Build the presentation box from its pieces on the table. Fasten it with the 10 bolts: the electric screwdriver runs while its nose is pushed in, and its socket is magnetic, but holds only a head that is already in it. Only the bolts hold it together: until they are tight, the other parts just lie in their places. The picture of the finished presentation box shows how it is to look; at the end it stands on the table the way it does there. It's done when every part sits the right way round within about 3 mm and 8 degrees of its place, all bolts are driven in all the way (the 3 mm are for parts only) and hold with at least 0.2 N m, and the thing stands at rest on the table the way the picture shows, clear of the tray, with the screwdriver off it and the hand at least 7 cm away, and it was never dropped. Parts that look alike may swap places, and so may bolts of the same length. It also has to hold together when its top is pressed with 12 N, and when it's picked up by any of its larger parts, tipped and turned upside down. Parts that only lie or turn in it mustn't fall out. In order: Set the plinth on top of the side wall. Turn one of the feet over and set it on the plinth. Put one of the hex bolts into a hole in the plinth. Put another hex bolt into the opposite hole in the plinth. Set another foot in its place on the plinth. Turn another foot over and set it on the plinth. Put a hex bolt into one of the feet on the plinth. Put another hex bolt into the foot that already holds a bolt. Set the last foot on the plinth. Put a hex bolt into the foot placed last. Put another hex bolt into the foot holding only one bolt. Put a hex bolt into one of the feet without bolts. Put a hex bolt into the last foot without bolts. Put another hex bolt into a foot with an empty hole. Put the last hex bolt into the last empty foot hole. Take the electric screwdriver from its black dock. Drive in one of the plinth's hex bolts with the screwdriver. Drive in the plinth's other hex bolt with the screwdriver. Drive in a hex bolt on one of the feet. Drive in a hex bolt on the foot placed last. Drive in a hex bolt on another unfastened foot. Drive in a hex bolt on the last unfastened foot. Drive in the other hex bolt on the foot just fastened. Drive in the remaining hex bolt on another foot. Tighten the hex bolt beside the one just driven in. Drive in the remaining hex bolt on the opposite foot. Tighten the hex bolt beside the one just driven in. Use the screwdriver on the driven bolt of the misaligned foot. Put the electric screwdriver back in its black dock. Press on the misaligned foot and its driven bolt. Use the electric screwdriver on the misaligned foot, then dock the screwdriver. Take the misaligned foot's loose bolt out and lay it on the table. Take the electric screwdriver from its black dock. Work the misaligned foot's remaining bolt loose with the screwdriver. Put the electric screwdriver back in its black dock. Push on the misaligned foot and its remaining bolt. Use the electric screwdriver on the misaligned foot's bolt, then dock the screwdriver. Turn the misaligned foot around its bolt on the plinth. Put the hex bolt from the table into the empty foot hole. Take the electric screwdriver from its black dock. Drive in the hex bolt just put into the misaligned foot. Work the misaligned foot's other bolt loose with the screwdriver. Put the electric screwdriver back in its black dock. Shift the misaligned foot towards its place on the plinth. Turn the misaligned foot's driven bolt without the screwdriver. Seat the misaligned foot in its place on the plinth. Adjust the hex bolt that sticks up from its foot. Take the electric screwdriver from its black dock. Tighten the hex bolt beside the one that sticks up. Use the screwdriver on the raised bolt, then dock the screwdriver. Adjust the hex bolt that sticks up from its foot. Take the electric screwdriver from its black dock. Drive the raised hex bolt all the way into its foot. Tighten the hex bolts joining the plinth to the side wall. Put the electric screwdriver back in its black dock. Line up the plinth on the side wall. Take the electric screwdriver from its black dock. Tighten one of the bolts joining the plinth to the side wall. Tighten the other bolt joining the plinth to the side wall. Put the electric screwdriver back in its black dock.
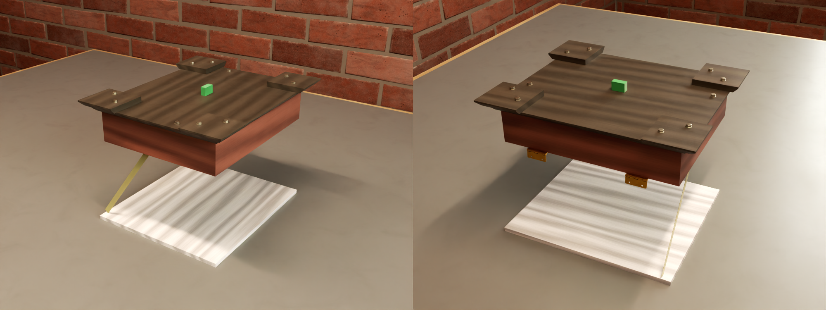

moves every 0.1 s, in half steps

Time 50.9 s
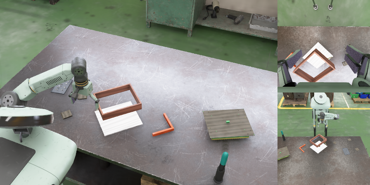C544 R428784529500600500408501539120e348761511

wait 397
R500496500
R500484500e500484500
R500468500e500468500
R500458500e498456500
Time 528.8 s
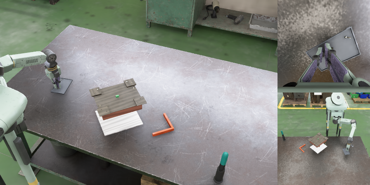C544 R356853641500600500570500571006e297766577

R504492499
R513488494
R524486488
R533492482
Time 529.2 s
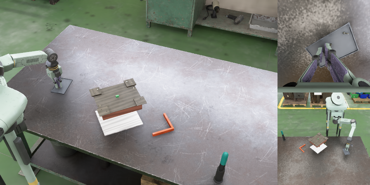C544 R359850639500600500570500571006e298765577

R537500479
R531508482
R518510489
R509510494
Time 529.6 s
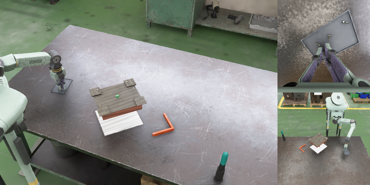C544 R364852636500600500570500571006e300764578

R502508498
hold
R500502500
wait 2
R500500500500500500505
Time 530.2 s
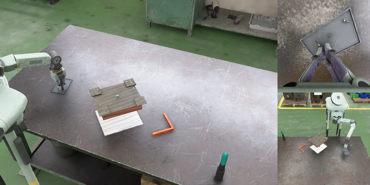C544 R365853636500600500570500571006e300765578

hold
hold
hold
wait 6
R500498500
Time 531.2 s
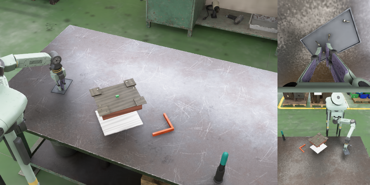C544 R365853636500600500570500571011e300765578

R500494500500498500500
R500488500500492500500
R498484500500478500500
R498486498500464500500
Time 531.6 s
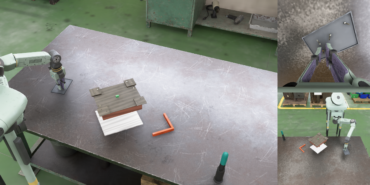C544 R364850636500600500562500578011e301763577

R496492499500452500500
R496498499500452500500
R498500500500462500500
R500500500500474500500
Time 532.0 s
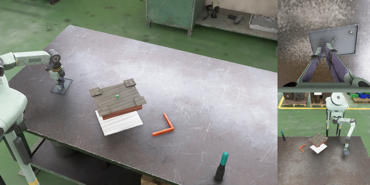C544 R364850636500600500536500593011e301761577

hold
hold
hold
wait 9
R500502500500498500500
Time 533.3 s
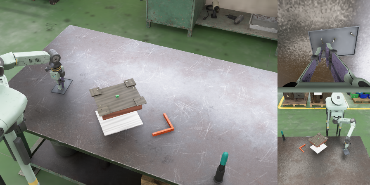C544 R364850636500600500534500594011e301760577

R498504500500496500500
R498508498500496500500
R498510498500496500500
R500510500
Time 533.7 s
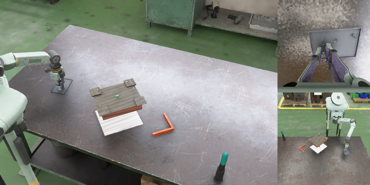C544 R363851635500600500531500595011e301761577

R500510500500498500500
R500510500
hold
R502504500
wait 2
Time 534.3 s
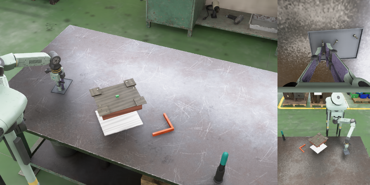C544 R363853636500600500530500595011e301761577

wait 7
R502504500500500500494
R502504500500500500494
R500504500500500500495
R500498500
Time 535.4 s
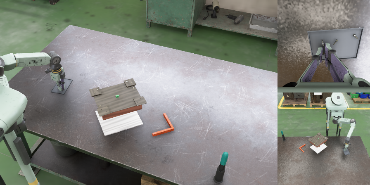C544 R364853636500600500530500595006e301761577

hold
R500502500
R500504500
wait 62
R500498500
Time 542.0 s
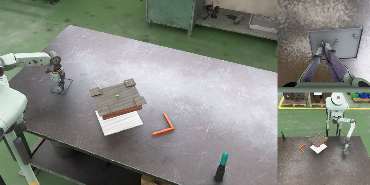C544 R363853636500600500530500595006e301761577

R500490500
R504478497500502498500e491502495
R511462492504504497500e482504491
R522450486508508497500e480500487
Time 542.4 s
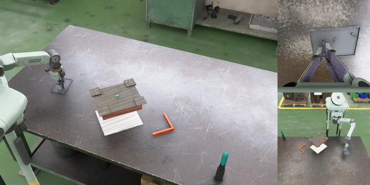C544 R364850635501600500531500595006e299761576

R539440477511514494500e478502488
R553436468515518491500e477498486
R566436460521522490500e478506490
R575436455525524490500
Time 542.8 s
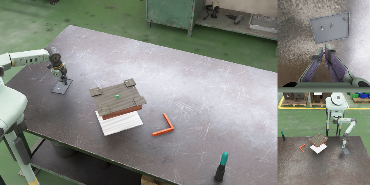C544 R374836629507599511542487590006e295761573

R577438454525526490500e491500493
R575440455525526492500e496508501
R577440454525526492500
R577438454527524491500e511496506
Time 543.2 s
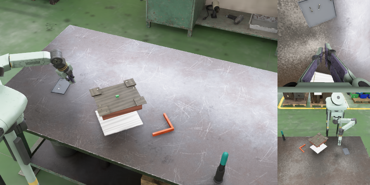C544 R390823619517595527556468576006e294761573

R575438453527524493500e518504513
R577438452528524495500
R579440454528524495500e535492516
R580438456530522497500e542500521
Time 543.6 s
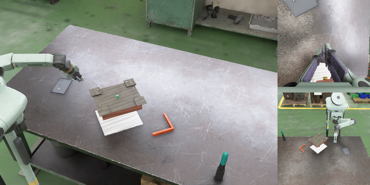C544 R406810609526587542566452558006e300759575

R576438457530522497500e549506528
R579438454530522499500e560502530
R579444452530520499500e568502529
R579458452533518500500e576504528
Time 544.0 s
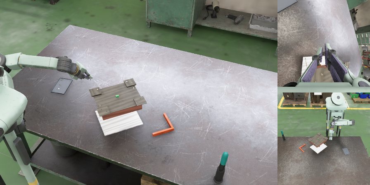C544 R422797600534576555573441536006e312760581

R583468449533520500500e586504528
R585482449533518502500e594506526
R588496444533518502500
R590506444533516502500e614508515
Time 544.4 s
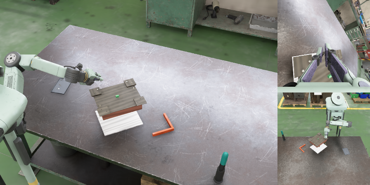C544 R439793589542562566577437511006e331760585

R590506444533514502500
R591508442535514504500
R591508442536512506500
R591510442536512506500
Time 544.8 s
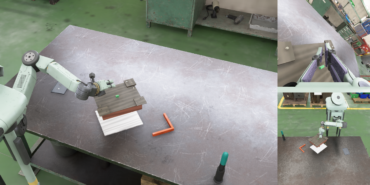C544 R458795577547546575578439489006e356757584

R592510444535512504500
R591510442536510506500
R593508441536508506500
R588508444534508506500
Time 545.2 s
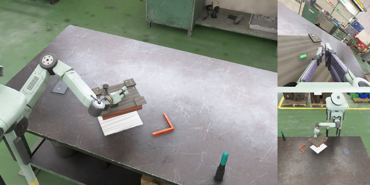C544 R477797565551528582579448469006e382756574

R575512453529506505500
R560514461525506506500
R540516475517504503500
R524514486509502503500
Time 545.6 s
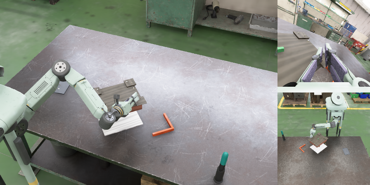C544 R490799556553515584580457457006e397758564

R509512494
hold
hold
R500502502
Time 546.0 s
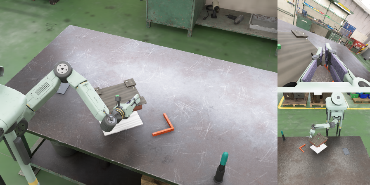C544 R491801556553514584580458457006e398760563

R500502500
hold
hold
hold
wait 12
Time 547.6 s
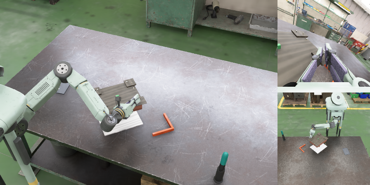C544 R491801556553514584580458457006e398760564

R502502500503500504500
R502504500505502507500
R502506498508502509500e505490491
R502508498506502509500
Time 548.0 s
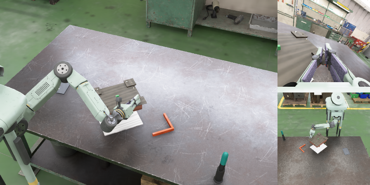C544 R491802555553514584581463455006e399759563

R502506498503502508500
R500506500
R500504500
R500504500
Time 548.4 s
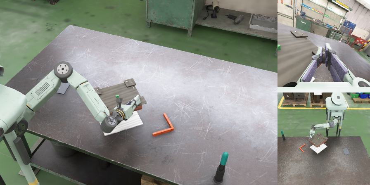C544 R491803555553514583582466453006e399759562

R500504500
hold
R500502500
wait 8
R500502500
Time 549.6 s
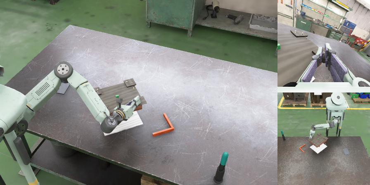C544 R491804555553514583582466454006e399759562

hold
R500502500
hold
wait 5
R500500500502500500505
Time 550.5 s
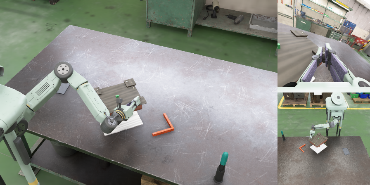C544 R491804555553514583582466453006e399759562

hold
hold
hold
hold
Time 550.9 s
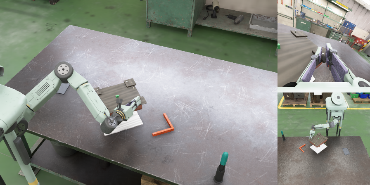C544 R491804555553513583582466453011e400759562

hold
hold
hold
hold
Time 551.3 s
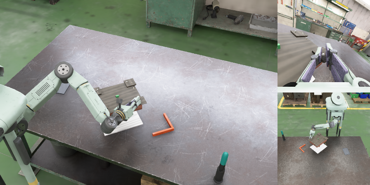C544 R491804555553513583582466453011e400759562

hold
hold
hold
hold
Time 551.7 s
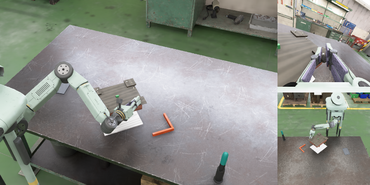C544 R491804555553513583582466453011e400759562

hold
hold
hold
hold
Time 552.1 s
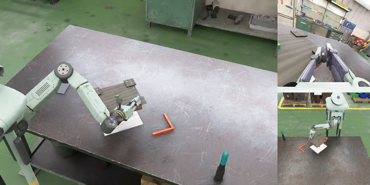C544 R491804555553513583582466453011e400759562

hold
hold
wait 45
R500492500
R498482500
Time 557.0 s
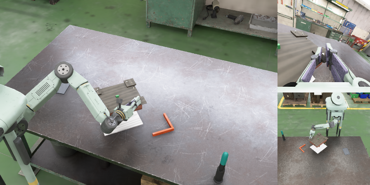C544 R491803555553513583582466453011e399759562

R487474508497500505500
R472470517495500509504
R453470532494502515500
R438476539491502520500e420476544
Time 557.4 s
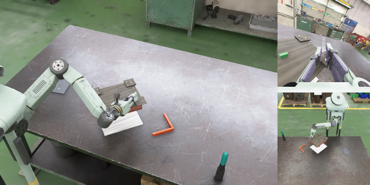C544 R486798559553519583583470453016e392753566

R425484549490504524497e406496557
R416490555489504528500e394516567
R411492558487506529500e385518560
R411492558487506529500e382528555
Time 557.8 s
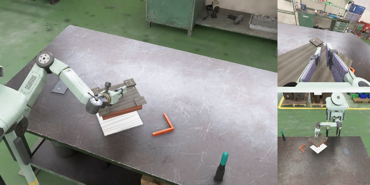C544 R470795569551535579586482452013e371754578

R409490560489506528500
R409490560487508529500e379516531
R409490558487508529500e383534528
R410492556486508527500
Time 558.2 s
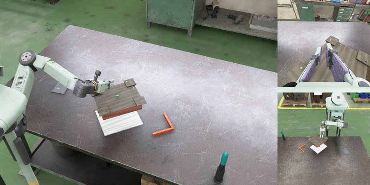C544 R451793581547551572585495448013e346759586

R409494558487510529500
R412494556486510527500
R412502554486510527500
R416514553486512525500e411528489
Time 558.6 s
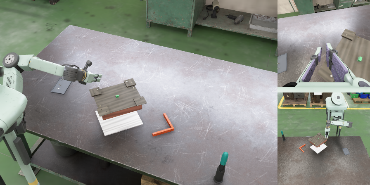C544 R433792592541566563581505442013e324763585

R414528553484512525500
R419542550484514525500
R423554548484514525500e429518478
R423562548484514525500
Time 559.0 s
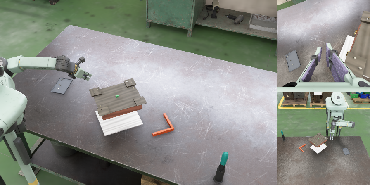C544 R416800603534579551573512433013e308769582

R425564545484514523500
R425564545484516523500
R426562543483516521500
R426562543483516521500
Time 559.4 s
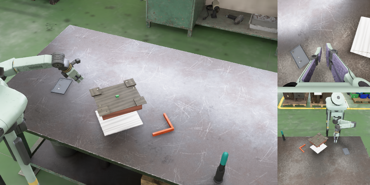C544 R401813612525589538563515424013e297775579

R427562545483516519500
R427562547481518519500
R425560545481518519500
R425560545481518519500
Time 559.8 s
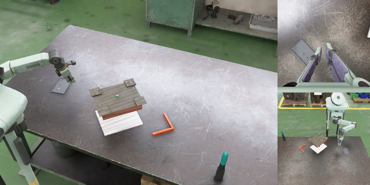C544 R386826622517596523551512415013e292780576

R427560545483516517500
R427560545481516518500
R426560543481518518500
R432558540482518515500
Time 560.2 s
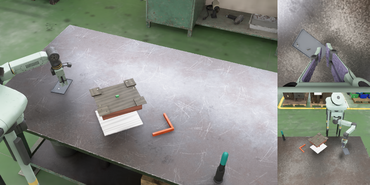C544 R370838631507599508539505408013e291784576

R447550532486514511500
R459538523489510508500
R478524514495506507500
R489514508
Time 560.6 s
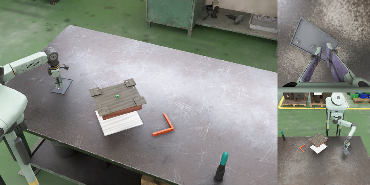C544 R362847636501600500531499405013e293787577

hold
hold
hold
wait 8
R500500500500500500503
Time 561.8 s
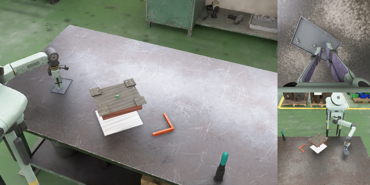C544 R361847637500600500531500405013e293787578

R500504500500500500503
R500510500500502500497
R500516500
R500518502
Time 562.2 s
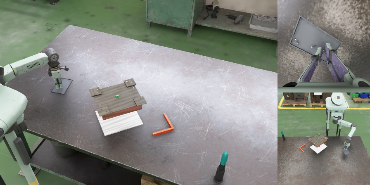C544 R361849637500600500530500405010e293788578

R500516502
R500514500500502500500
R500510500
R498510500
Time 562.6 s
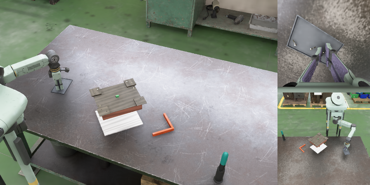C544 R361852637500600500529500404010e293790578

R500508500
hold
hold
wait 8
R500504500498500500495
